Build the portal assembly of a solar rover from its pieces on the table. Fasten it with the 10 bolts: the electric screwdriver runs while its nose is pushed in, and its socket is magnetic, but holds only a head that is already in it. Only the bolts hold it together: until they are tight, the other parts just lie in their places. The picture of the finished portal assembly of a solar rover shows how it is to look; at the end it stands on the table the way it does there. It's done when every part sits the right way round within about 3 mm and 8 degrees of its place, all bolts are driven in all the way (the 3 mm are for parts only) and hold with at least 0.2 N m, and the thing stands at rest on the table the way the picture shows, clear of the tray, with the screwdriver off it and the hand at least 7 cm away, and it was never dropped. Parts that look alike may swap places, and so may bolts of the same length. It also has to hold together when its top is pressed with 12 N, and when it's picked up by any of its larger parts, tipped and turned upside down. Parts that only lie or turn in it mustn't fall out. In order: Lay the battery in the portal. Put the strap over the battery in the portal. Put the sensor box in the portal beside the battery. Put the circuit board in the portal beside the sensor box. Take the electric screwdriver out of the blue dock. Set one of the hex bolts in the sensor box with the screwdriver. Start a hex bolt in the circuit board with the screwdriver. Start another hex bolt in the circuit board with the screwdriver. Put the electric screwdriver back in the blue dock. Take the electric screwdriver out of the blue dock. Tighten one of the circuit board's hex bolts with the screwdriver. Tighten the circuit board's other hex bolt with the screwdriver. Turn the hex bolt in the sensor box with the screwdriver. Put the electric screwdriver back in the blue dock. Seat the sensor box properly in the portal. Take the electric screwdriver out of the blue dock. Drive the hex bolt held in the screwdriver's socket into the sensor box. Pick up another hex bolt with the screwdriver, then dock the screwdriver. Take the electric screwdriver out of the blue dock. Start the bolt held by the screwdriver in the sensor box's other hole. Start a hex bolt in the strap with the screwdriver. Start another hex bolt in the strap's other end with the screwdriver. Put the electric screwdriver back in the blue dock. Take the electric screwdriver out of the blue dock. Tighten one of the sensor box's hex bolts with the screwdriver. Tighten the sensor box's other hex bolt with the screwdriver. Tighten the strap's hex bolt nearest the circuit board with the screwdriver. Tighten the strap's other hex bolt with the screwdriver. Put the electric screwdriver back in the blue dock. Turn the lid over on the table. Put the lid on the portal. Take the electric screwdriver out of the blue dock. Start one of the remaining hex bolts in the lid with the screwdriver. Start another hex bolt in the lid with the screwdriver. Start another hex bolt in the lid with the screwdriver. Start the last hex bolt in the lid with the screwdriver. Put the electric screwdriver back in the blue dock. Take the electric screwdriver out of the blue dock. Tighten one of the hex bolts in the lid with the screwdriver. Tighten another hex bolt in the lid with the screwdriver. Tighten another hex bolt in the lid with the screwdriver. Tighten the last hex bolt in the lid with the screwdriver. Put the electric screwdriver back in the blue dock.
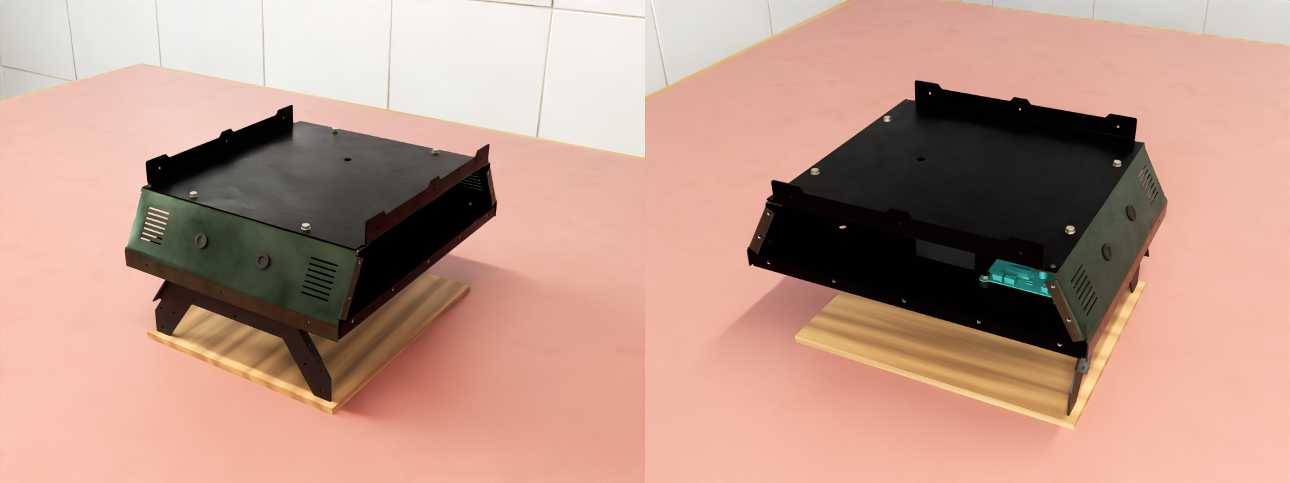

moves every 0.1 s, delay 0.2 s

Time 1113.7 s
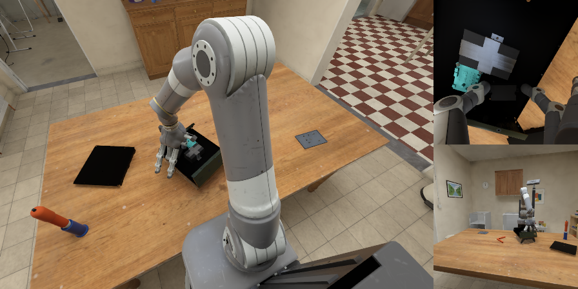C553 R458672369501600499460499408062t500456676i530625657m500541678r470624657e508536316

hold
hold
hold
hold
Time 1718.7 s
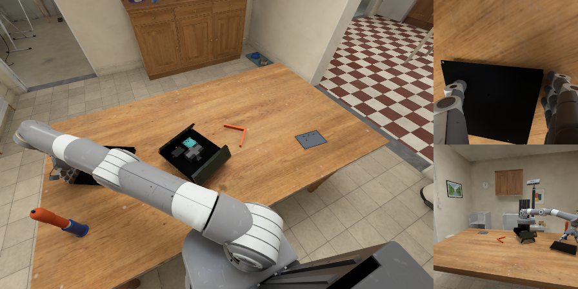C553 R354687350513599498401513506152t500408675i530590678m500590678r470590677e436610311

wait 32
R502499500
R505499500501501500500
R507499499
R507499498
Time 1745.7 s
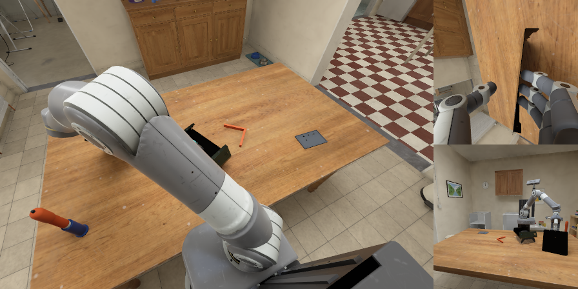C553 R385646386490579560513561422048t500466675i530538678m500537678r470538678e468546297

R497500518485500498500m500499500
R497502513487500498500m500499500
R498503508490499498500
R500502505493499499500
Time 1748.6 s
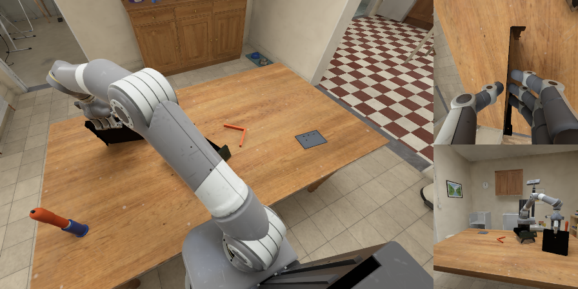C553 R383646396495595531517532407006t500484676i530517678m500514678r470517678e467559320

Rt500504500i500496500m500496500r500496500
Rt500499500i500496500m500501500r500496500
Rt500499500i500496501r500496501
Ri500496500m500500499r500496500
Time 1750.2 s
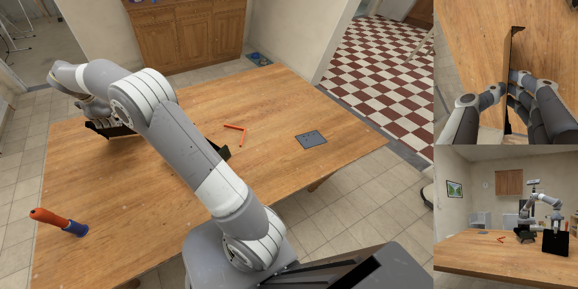C553 R383646396495595531517531407000t500491674i530509677m500509678r470509677e467559320

hold
hold
Rt500522488
hold
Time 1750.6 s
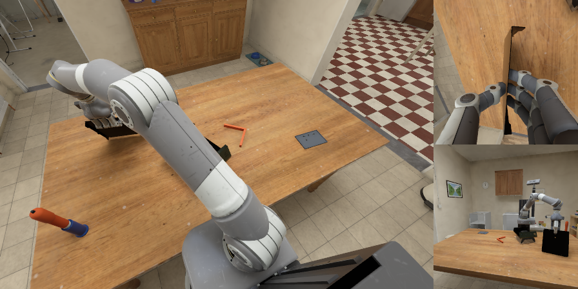C553 R383646396495595531517531407000t500491674i530509677m500509678r470509677e467559320

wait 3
Rr500486494
hold
hold
Rr500487494
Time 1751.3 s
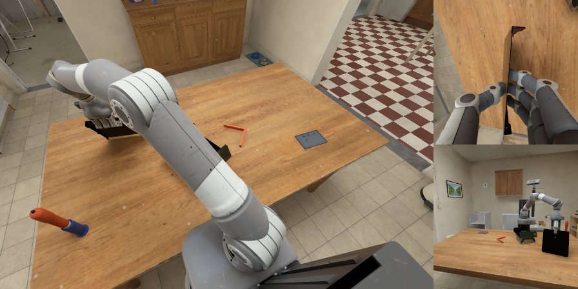C553 R383646396495595531517531407000t500491674i530509677m500508678r470508677e467559320

hold
hold
hold
Rm500484493
hold
hold
hold
hold
hold
hold
hold
hold
Rt500522489
hold
Ri500488495m500484492
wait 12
Rm500483492
hold
hold
hold
hold
Rt500521489
hold
hold
Rr500486493
hold
hold
hold
hold
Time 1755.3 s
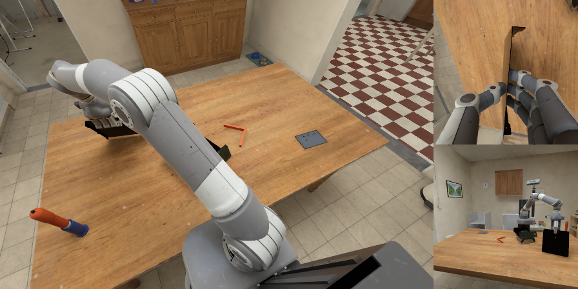C553 R383646396495595531517531407000t500490675i530509677m500508678r470508677e467559320

hold
hold
hold
hold
Rm500483491
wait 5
R501497500
R501490499
R501482498500501500500
R499478493498503501500
R499477487496505502500
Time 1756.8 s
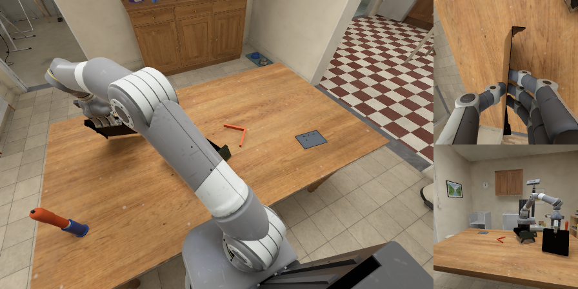C553 R384643396495595531517531406000t500490675i530509677m500508677r470508677e467558319

R501475480493509503500
R502474475490512503500
R501478473489512503500
R501486473489513504500
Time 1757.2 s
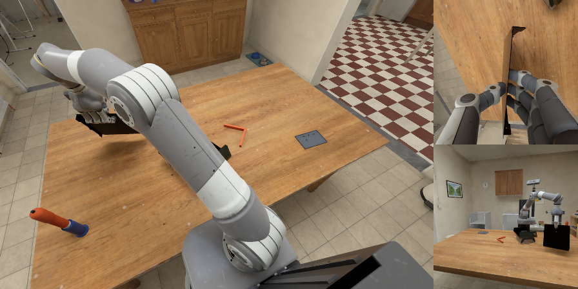C553 R383633389494597524505524403000t500490675i530509677m500508677r470508677e469555317

R501493473489514504500r500487494
R501497474489513503500m500482491
R500500476490513503500
R499501478490514504500
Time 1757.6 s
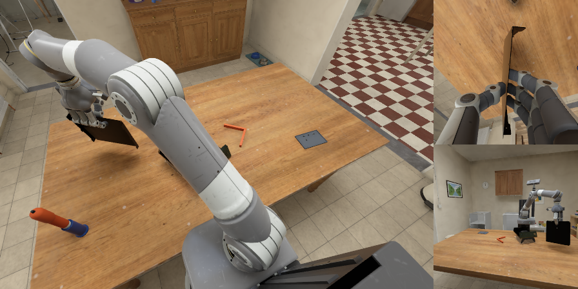C553 R383627376491599509484508402000t500490675i530509677m500508677r470508677e471552315

R499500480490514504500
R499500482490514504500
R497500483490514505500
R496499484491513505500
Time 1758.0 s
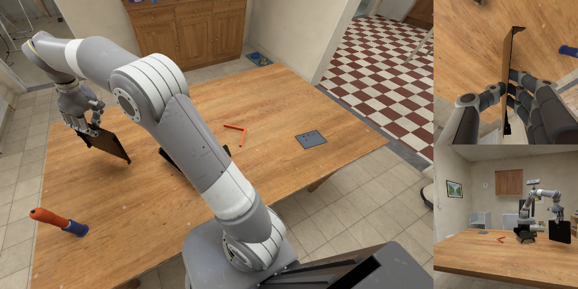C553 R383627367486599496463492407000t500490675i530509677m500508677r470508677e474549314

R496498485491513504500
R495498486491514504500
R495498487491514505500
R495500488491514506500
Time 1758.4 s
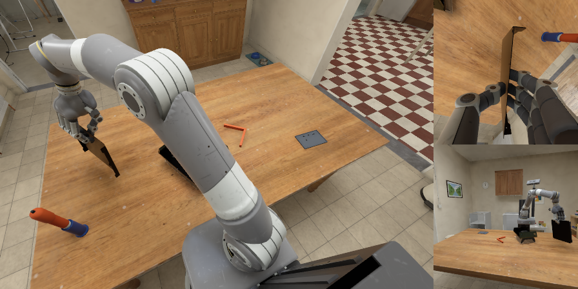C553 R381627359478597487446476419000t500490675i530509677m500508677r470508677e477547314

R495503490491514506500
R494507491491514505500
R494512493491514506500
R494518493491513506500
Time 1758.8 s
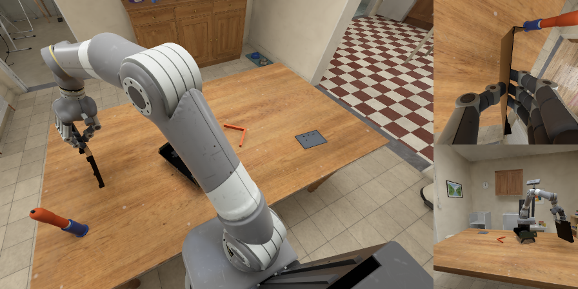C553 R378628354467592480432462437000t500490675i530509677m500508677r470508677e480544313

R494522495492512506500e501500502
R494525496493511506500
R496524497495509504500
R499521499497505502500
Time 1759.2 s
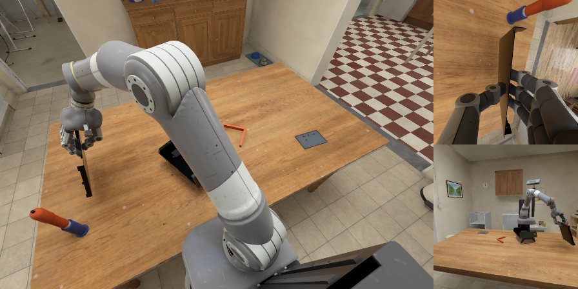C553 R374636352455586476425449457000t500490675i530509677m500508677r470508677e482544314

R500516499499502502500
R500512499
R501510500
R504511502t500514494i500492497m500488494r500491496
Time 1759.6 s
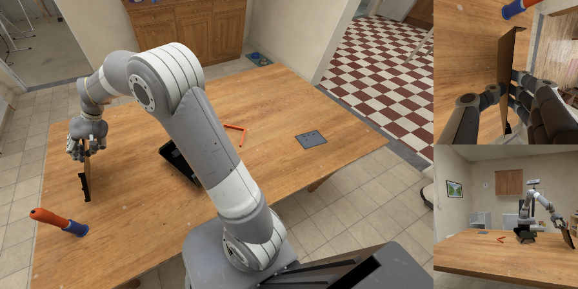C553 R373645351450583476424445465000t500490675i530509677m500508677r470508677e481545316

R510510506499500501500t500503499i500498499m500497499r500498499
R517508510499500502500t500499500i500501500m500501500r500501500
R522513511499500502500t500498500i500502500m500502500r500502500
R524517510t500500499i500500499m500500499r500500499
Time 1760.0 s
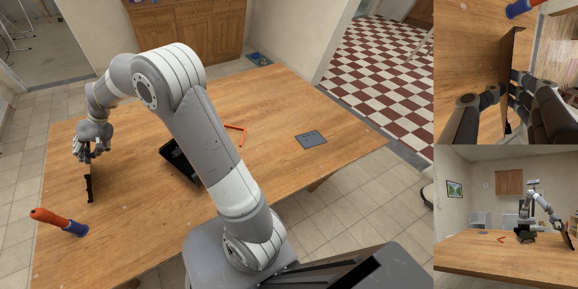C553 R376649353449583476425444465000t500489675i530510678m500509678r470509678e482546318

R524522510t500499500i500501500m500501500r500501500
R524525510t500495500i500505500m500505500r500505500
R521527509500500499500t500484500i500514500m500514500r500515500
R518527508t500491500i500506500m500506500r500506500
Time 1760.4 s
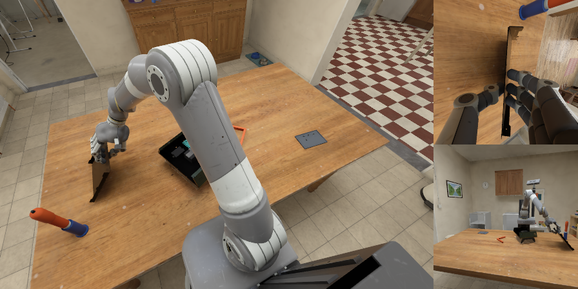C553 R388659358448582475426442466002t500486675i530512678m500512678r470511677e487547324

R514527506501500498500t500484500i500510501m500511501r500510501e496508508
R511527505501500498500m500506501
R508526503501500498500t500485499i500510500m500510500r500510500
R507524504502500497500t500489499r500507500
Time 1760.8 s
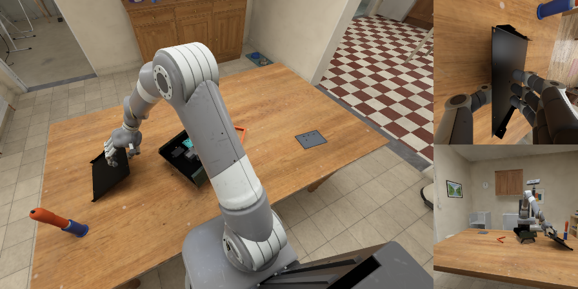C553 R394670361450583476425444465027t500472676i530522678m500522678r470522678e487549327

R505519502502500497500
R502516500501500497500m500503500r500503500
R502515501501500497500t500499500i500501500
R502514501502500497500t500502500
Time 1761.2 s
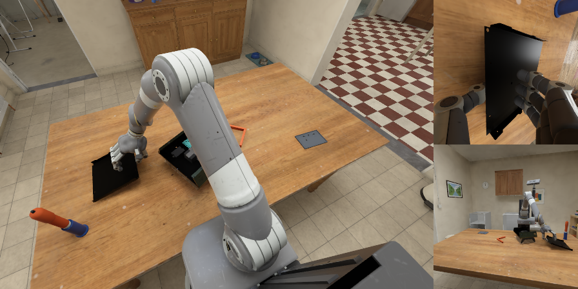C553 R397680362453585477423448464048t500459675i530530678m500530678r470530678e485553331

R501513500502500497500t500504500
R501510500t500506501
R500507500501500499500t500505501
Rt500503501
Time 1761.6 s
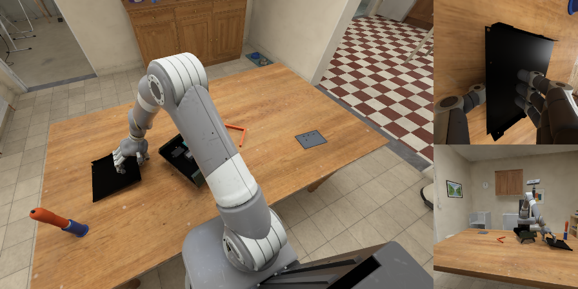C553 R397686362457588479421452463046t500462675i530531678m500531678r470531678e482556332

Rt500501502
hold
Rt500496502i500503500m500502500r500502500
R497502498500500499500t500488502i500509500m500509500r500509500
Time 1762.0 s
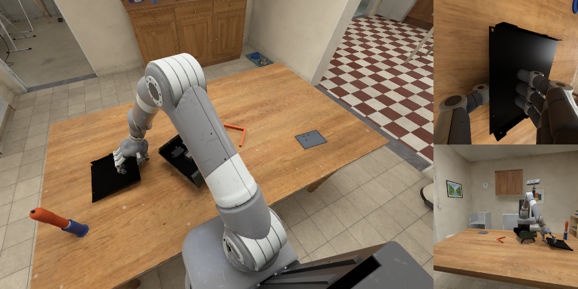C553 R398687363458588480420453463040t500468675i530531678m500531678r470531678e481556331

R494501497501500497500t500493502i500502500m500501500r500501500
R492500496502500495500t500484501i500507500m500507500r500507500
R491499495503500493500t500487501i500501500m500501500r500501500
R490499494503500492500t500482500i500509500m500509500r500509500
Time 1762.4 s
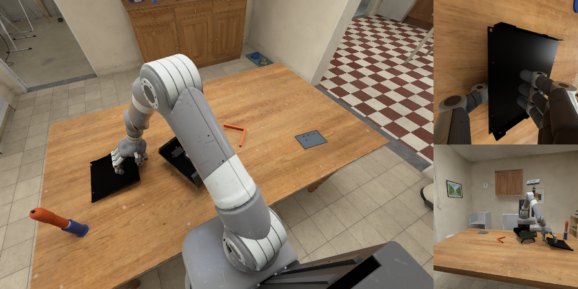C553 R396686362461590481418457462048t500464676i530536678m500536678r470536678e479556329

R490499495504500493500t500487500i500502500m500502500r500502500
R492500496504500493500t500484499i500509500m500509500r500509500
R494500498504500492500t500489499i500505500m500505500r500505500
R496500498503500493500t500485498i500512500m500512500r500512500
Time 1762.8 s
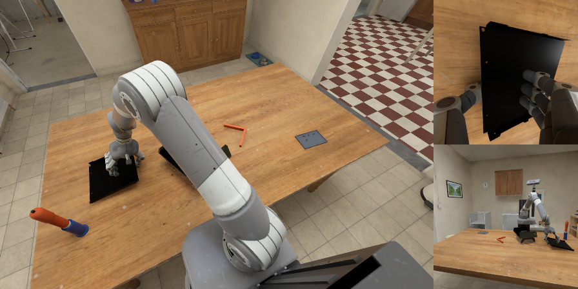C553 R393686360471595486414468460070t500448676i530542678m500541678r470541678e471556322

R499499499503500495500t500480497i500518500m500518500r500518500
Rt500473496i500524500m500524500r500524500
Rt500481499i500521500m500521500r500521500
Rt500489502i500523500m500523500r500523500
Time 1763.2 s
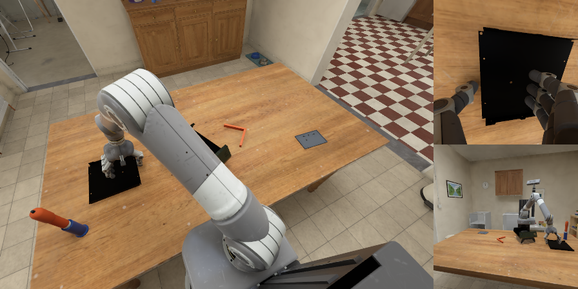C553 R392686359480597490412478459106t500428674i530558678m500558679r470558679e465557316

Rt500497503
Rt500498502m500509499r500509499
Rt500498501
hold
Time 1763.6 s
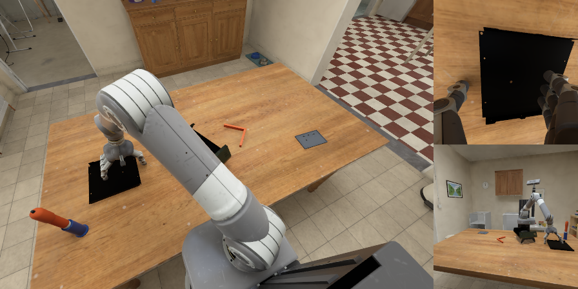C553 R392686360480598490412478459148t500413675i530585678m500584679r470584679e465557316

Rt500499500
Rt500501500
Rt500501500
hold
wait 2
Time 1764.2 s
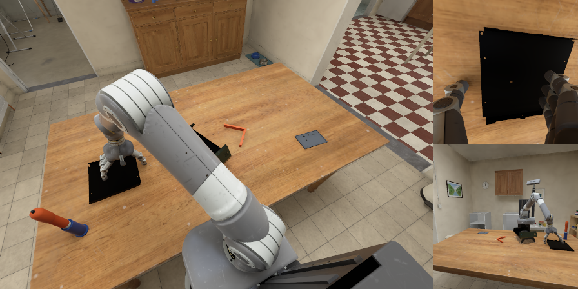C553 R392686360480598490412478459150t500412676i530585678m500585678r470585678e465557316

hold
hold
hold
hold
hold
hold
hold
hold
hold
hold
hold
hold
hold
hold
hold
hold
hold
hold
hold
hold
hold
hold
hold
hold
Rt500501501
hold
hold
R500500500500500500500
hold
hold
Rt500500499
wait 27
R500496500
R500488500
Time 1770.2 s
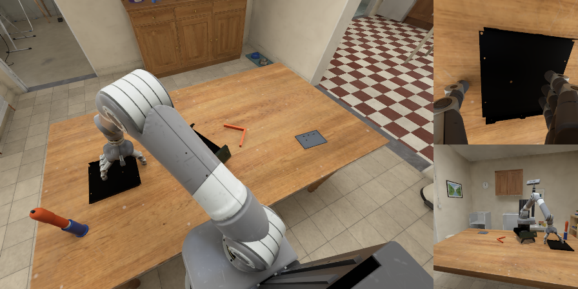C553 R392686360480598490412478459149t500413676i530585678m500585678r470585678e465557316

R501480499500499500500t500502501m500499501r500499501
R501477498500498500500t500509503i500496501m500495502r500495502e505490491
R500481496501495499500t500517504i500492502m500491502r500491502
R499489491501490499500t500526505i500487503m500486503r500486503
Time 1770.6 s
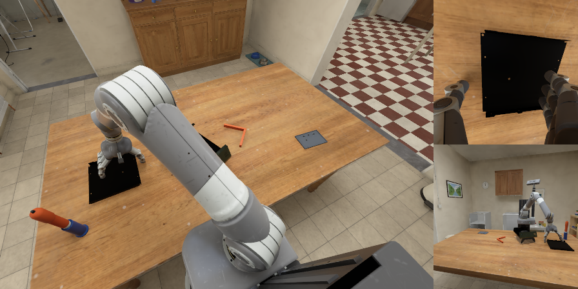C553 R392680359480598490412478458148t500414676i530585678m500585678r470585678e467555314

R499496489502486499500t500520503m500490502r500490502
R499499488503484499500t500520501i500490501m500490501r500490501
R498500485502483499500t500515500i500492501m500492501r500492501
R498500486502483499500t500513498i500492500m500492500r500492500
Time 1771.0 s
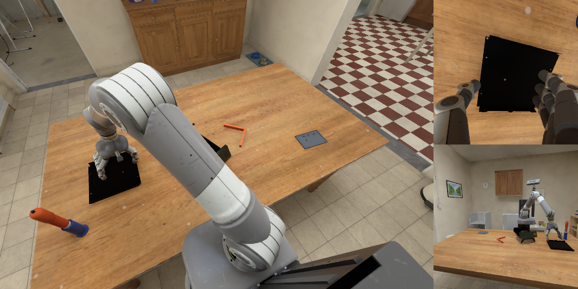C553 R392675355483598490420480443111t500437681i530573681m500572681r470572681e468552311

R498499487503483499500t500511497i500492499m500492499r500492499
R499498487503483499500t500510497i500491499m500491499r500491499
R499498487502483499500t500510496i500491498m500490498r500490498
R500498489502483499500t500511496i500489498m500489498r500489498
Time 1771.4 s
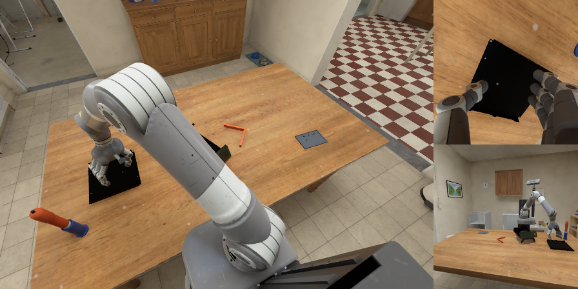C553 R391675349487599490438484423085t500453679i530562681m500561681r470561681e468551310

R499498489502483499500t500522492i500477496m500478496r500478496
R499498488502483499500t500522492i500477496m500477496r500477496
R499498488502484499500t500521493i500478496m500478496r500478496
R498497488502484499500t500517495i500483497m500483497r500483497
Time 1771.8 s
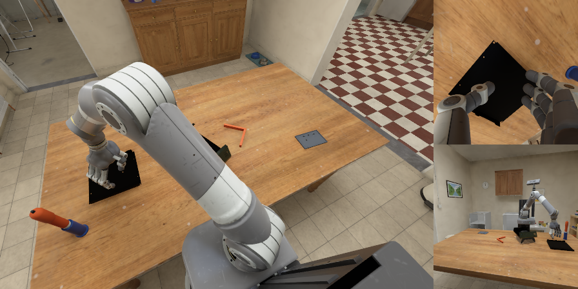C553 R391674344491599491461488409048t500470673i530542678m500541678r470541678e468551309

R498497488503483499500t500513497i500487498m500486498r500486498
R499498489503483499500t500510498i500489499m500489499r500489499
R499497490502483499500t500508498i500491499m500491499r500491499e498499494
R499496491502483499500t500505500i500493500m500494500r500494500
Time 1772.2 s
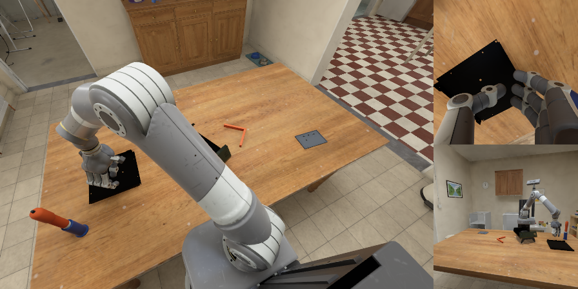C553 R390673338495600493486492401007t500490667i530521674m500520674r470520674e468550308

R499496490502484499500t500481509i500507504m500508504r500508504
R499496490502484499500
R498496490502483499500
R497497489503483499500
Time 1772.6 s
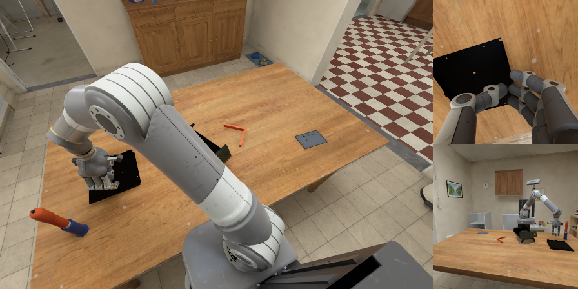C553 R390672333498600495515496401015t500482673i530521677m500521677r470521677e468549305

R498499491503485499500
R499503493502488499500
R500510496501492499500
R501518499
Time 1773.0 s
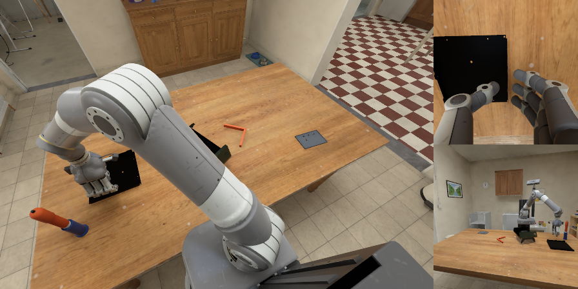C553 R389671330500600499536499407025t500475675i530524678m500523678r470523678e468548304

R501519500500499500500
R500516500
R500510499
hold
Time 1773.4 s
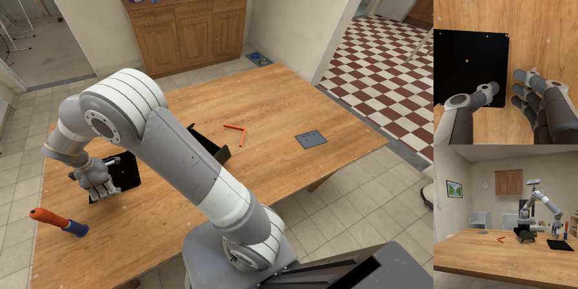C553 R390678329501600499541499409025t500475675i530524678m500523678r470523678e466551305

hold
hold
R500500500
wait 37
R500505500
R499512500
